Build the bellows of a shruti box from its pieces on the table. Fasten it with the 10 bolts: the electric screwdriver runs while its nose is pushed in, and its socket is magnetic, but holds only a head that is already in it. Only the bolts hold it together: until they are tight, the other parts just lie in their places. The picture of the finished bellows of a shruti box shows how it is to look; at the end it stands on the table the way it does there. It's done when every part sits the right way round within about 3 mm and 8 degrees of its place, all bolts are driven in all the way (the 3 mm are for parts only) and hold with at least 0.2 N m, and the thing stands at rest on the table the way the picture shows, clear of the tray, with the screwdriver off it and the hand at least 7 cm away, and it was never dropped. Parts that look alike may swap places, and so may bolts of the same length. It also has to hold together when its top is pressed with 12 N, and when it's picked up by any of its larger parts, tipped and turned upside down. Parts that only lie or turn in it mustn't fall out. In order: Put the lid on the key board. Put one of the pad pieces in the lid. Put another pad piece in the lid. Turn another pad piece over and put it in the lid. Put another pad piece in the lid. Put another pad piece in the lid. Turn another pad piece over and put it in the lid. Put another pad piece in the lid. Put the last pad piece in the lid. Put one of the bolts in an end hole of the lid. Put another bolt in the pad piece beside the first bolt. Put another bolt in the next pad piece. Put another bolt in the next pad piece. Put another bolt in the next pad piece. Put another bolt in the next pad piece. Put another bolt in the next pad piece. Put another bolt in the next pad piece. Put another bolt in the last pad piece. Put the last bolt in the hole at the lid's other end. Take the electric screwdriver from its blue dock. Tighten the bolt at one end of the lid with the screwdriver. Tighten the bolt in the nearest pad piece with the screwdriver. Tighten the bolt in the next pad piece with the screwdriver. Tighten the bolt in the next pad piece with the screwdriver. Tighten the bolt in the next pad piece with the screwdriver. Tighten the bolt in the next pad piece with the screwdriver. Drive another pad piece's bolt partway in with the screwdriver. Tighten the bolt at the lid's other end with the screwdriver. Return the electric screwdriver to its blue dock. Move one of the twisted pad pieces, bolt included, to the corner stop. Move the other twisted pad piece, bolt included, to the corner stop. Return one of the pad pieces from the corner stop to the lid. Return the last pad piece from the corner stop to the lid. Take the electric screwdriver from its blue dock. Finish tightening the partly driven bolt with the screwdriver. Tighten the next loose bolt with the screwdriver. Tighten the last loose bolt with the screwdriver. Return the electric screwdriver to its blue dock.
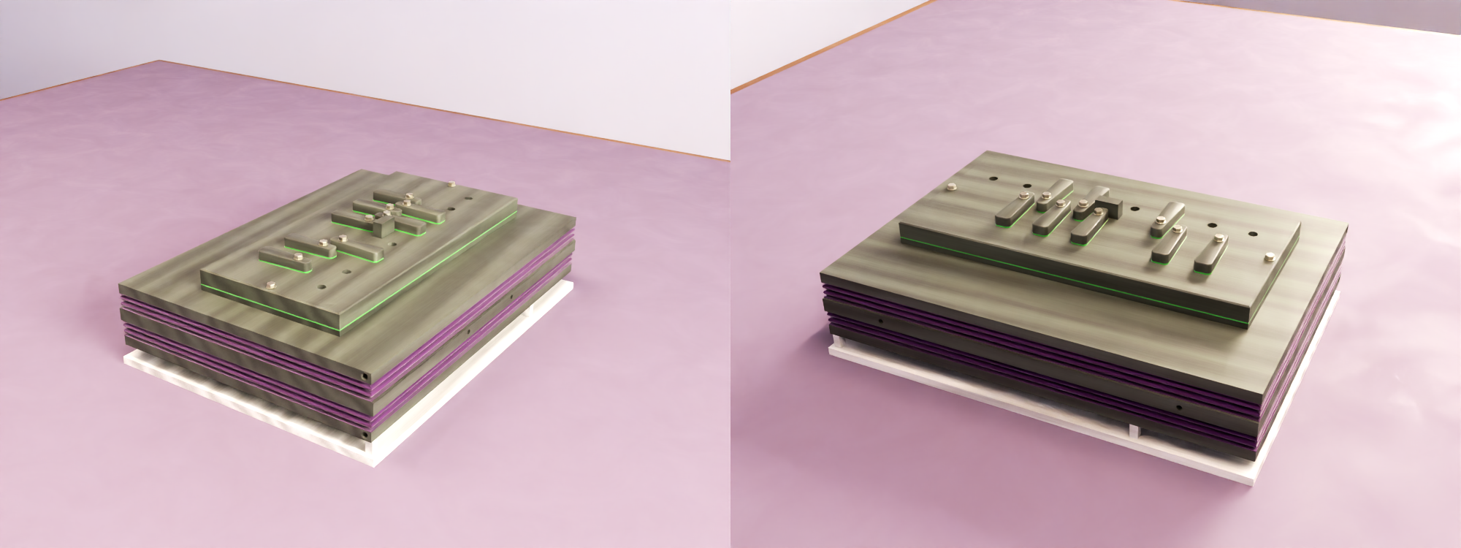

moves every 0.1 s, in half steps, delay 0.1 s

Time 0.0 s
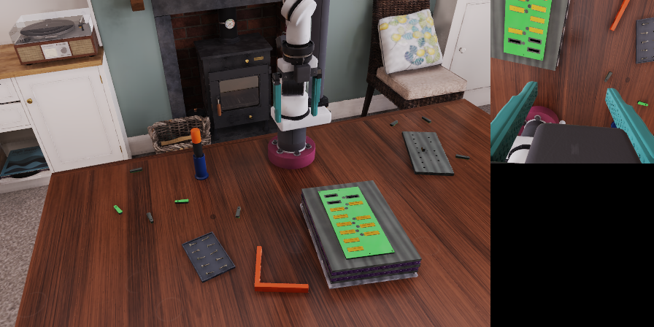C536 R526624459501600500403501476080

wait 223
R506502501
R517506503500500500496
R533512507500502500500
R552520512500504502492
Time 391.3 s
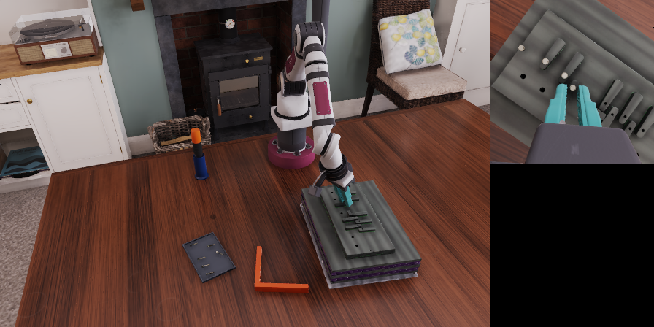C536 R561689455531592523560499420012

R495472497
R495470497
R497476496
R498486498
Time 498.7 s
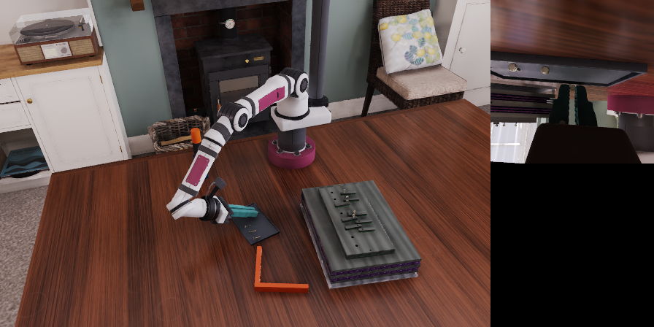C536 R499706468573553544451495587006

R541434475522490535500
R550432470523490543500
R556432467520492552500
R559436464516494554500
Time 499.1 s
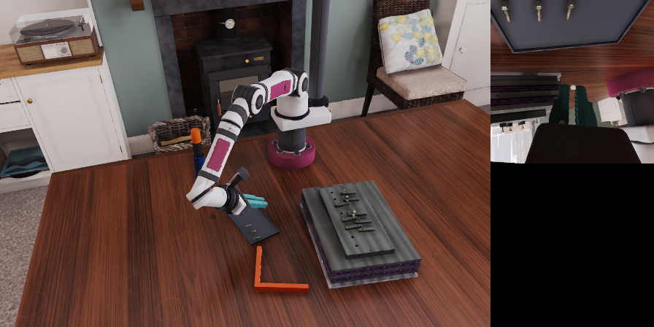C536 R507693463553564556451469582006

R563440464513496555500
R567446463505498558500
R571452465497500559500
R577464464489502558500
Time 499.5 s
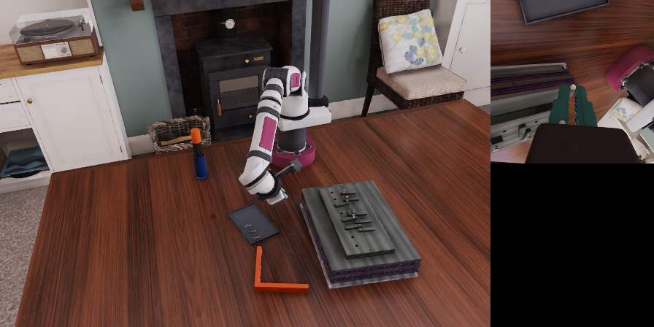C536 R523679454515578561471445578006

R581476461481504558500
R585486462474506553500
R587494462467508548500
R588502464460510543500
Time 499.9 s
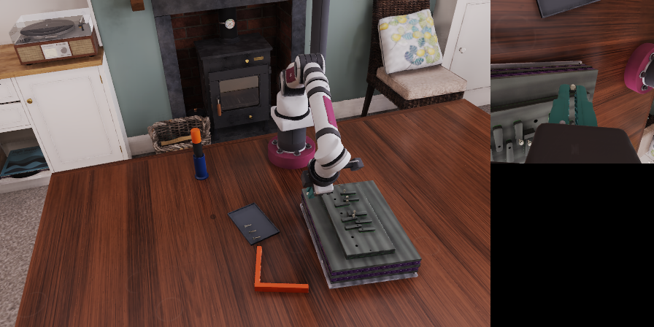C536 R539675447486587548493451587006

R586508464457510535500
R582514465456510527500
R576518468456508519500
R563524476461506512500
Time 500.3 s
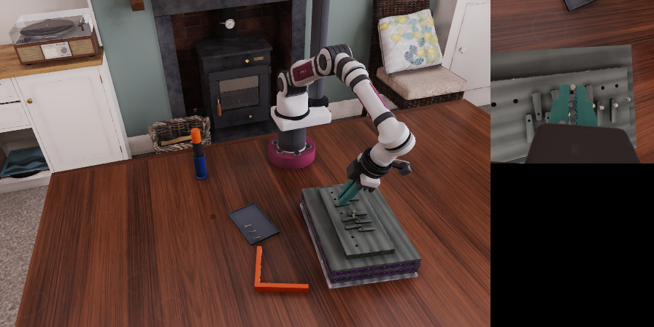C536 R559678439464591518510484598006

R546528483471506507500
R527528490482504503500
R512526496
R504520499
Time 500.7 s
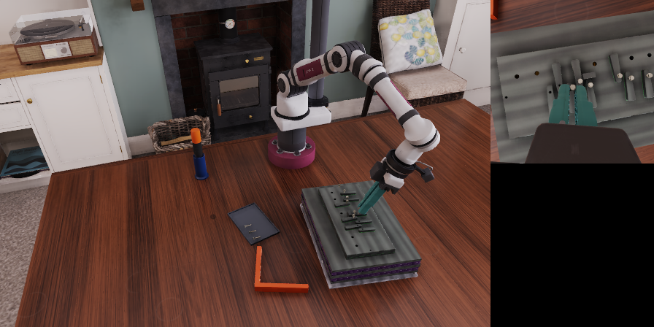C536 R566683437461592506513499599006

R500512500
R500506500498500500500
hold
R500500500500500500500
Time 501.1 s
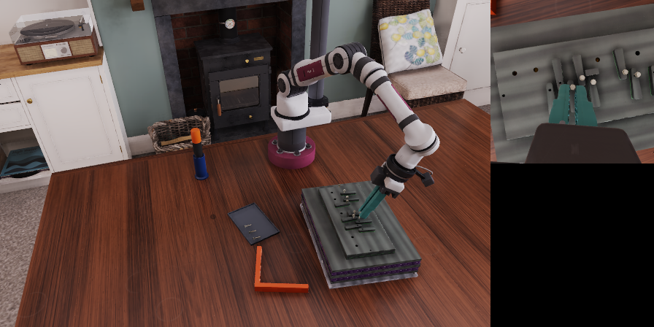C536 R566685437461592505513500599006

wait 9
R500502500
R500506500
R500508500
R500508500
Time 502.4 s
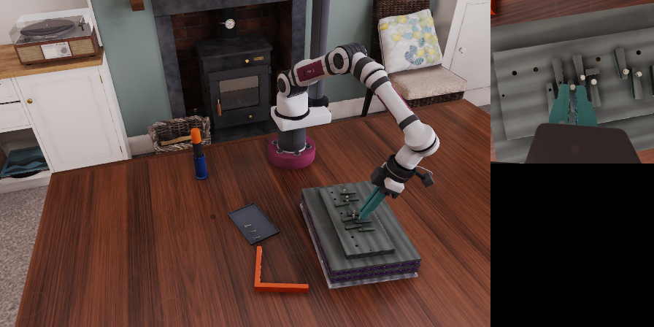C536 R566686437461592505513500599006

R500508500
R500506500
R502504500
R502504500
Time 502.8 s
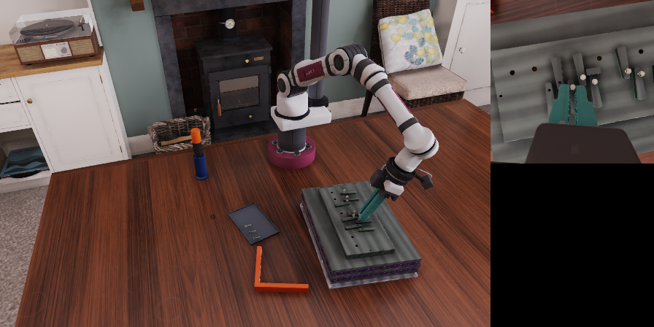C536 R566687437461592506513500599006

hold
R500502498
hold
hold
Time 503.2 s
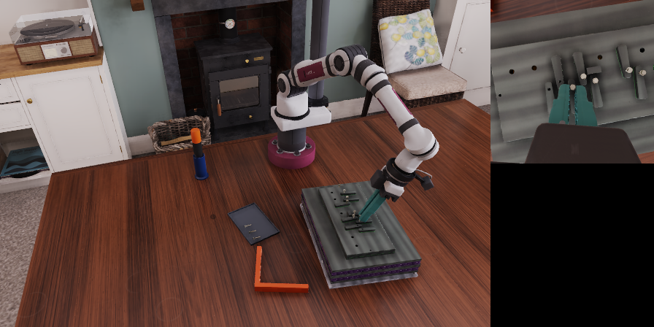C536 R567688436461592506513500599006

hold
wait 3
R500502500
R500504500
R498506500
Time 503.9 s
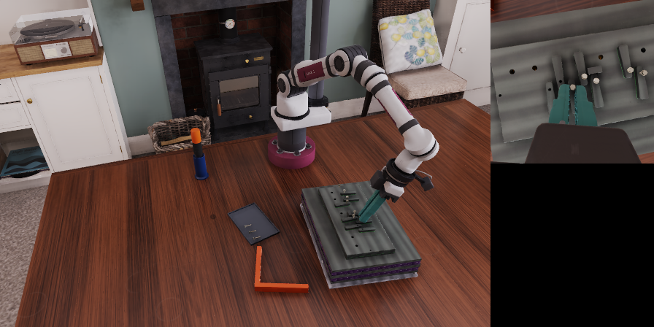C536 R567688436461592505513500599006

R498506500
R498506500
hold
R500502500
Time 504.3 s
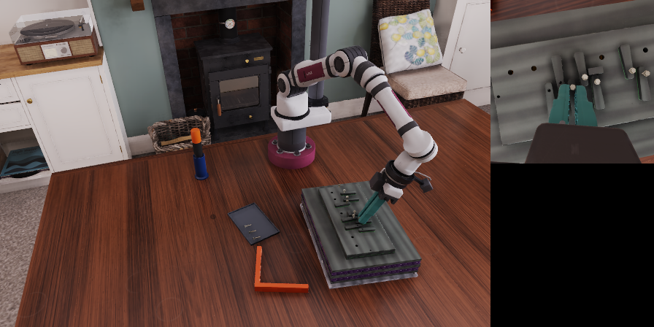C536 R566689436461592505513500599006

R500500500500500500515
R500500500500500500506
hold
hold
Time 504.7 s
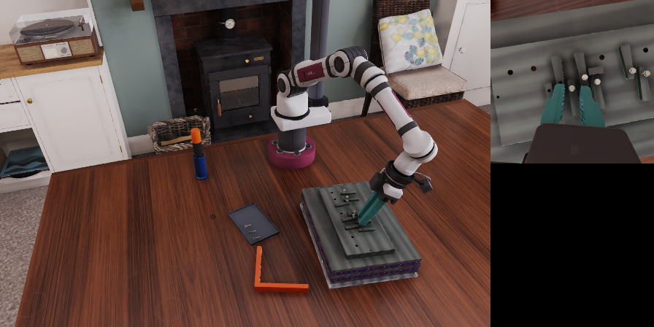C536 R566690436461592505513500599012

hold
hold
R500498500
R502494500
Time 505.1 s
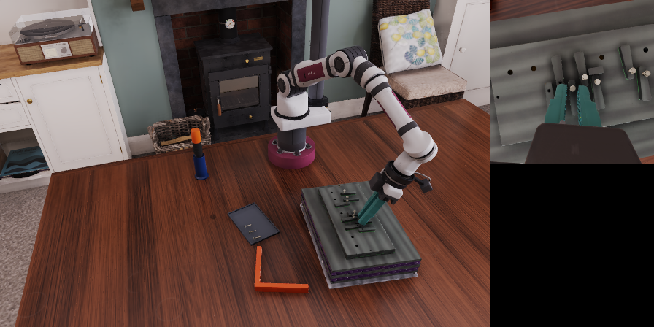C536 R566689436461592505513500599012

R504488499
R506478499
R506472499
R502474500
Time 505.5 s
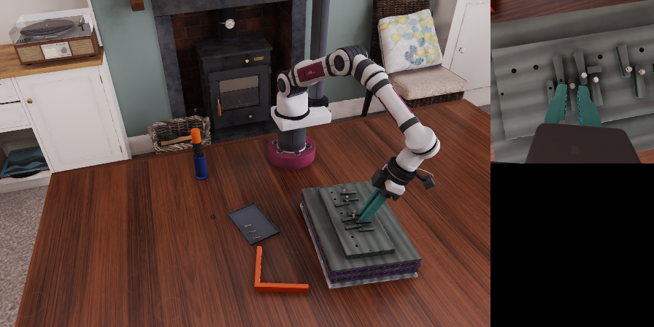C536 R567685436461592505513500599012

R500482502
R500492502
R500498500
hold
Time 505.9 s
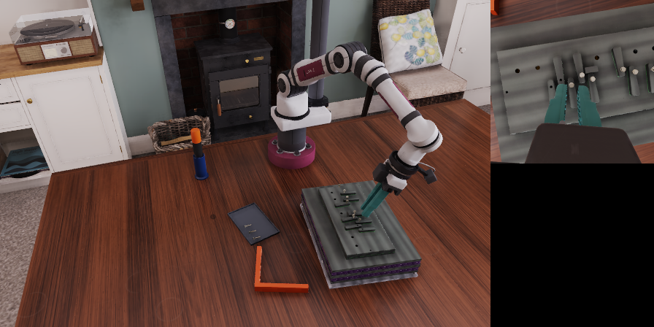C536 R567683436461592505513500599012

hold
hold
hold
hold
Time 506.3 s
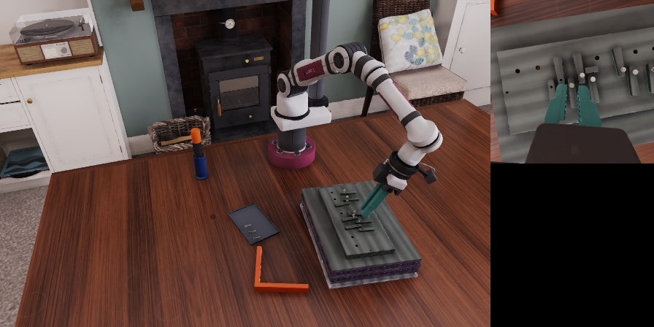C536 R567683436461592505513500599012

hold
hold
hold
hold
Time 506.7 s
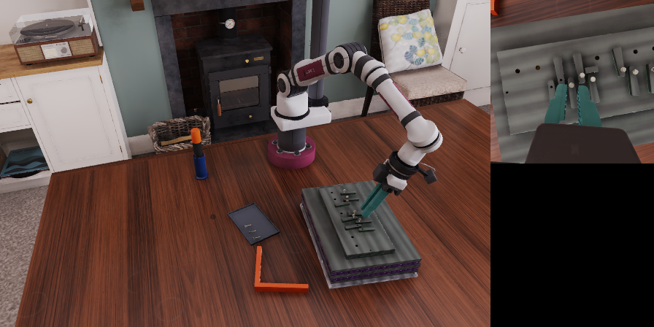C536 R567683436461592505513500599012

hold
hold
hold
hold
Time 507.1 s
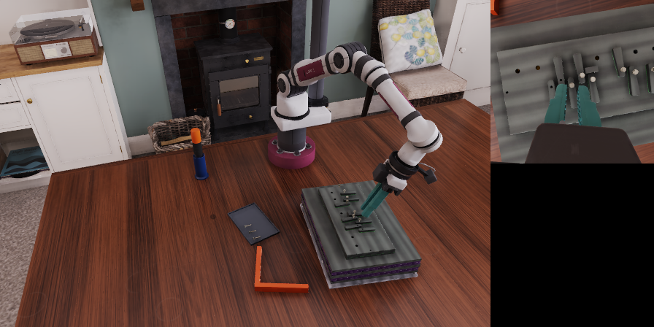C536 R567683436461592505513500599012

hold
hold
hold
hold
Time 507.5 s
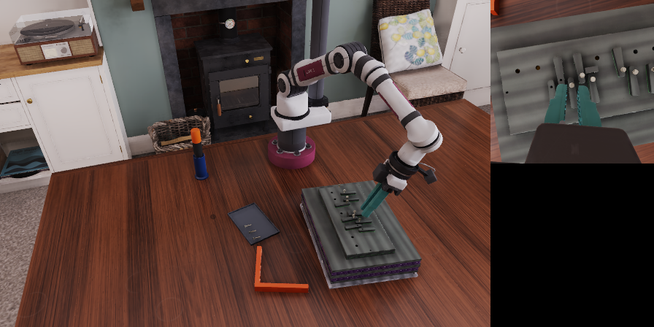C536 R567683436461592505513500599012

hold
hold
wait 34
R498500500
R490496502506500497500
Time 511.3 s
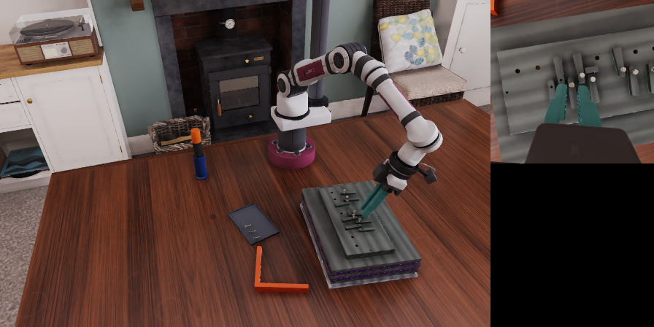C536 R567683436461592505513500599012

R476492504511498494500
R457486507521496491500
R440480507528494486500
R424476508535494478500
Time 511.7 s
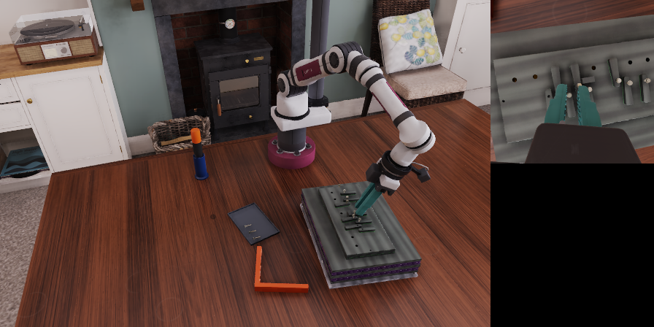C536 R560680437466593515511488599012

R413478512538492472500
R407484516537492464500
R406490521532492459500
R408500520525492454500
